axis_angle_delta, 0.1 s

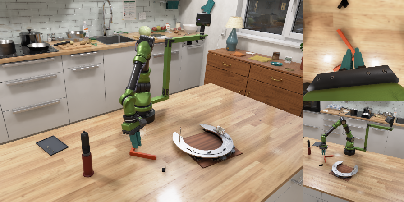R 306 -245 74, 21 9 -97, 25 -97 -3, 12. Camera 1101 -796 747, -71 56 -42, 61 79 3

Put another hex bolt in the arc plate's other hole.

position: -2.5 -3.1 0.1; rotation: -0.06 0.15 -0.99 11.1; gripper: 1.2
